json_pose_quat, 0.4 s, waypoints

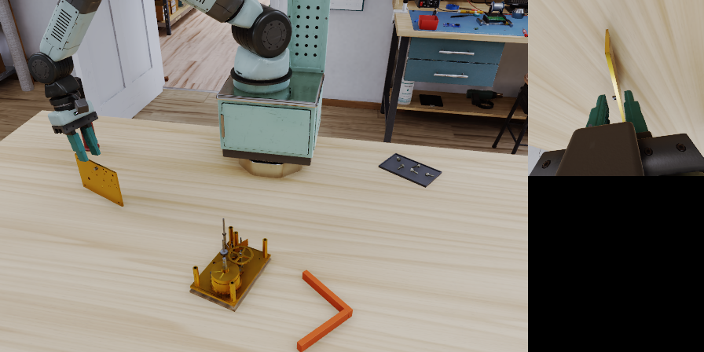R 258 -416 128, 10 24 -97, -92 40 1, 25. Camera 1126 196 719, -81 -16 -56, -19 98 0
{"arm": {"position": [0.258, -0.416, 0.128], "rotation": [0.108, -0.541, 0.831, 0.075], "gripper": 0.025}}

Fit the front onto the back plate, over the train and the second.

{"arm": {"position": [0.256, -0.416, 0.096], "rotation": [0.112, -0.541, 0.830, 0.073]}}
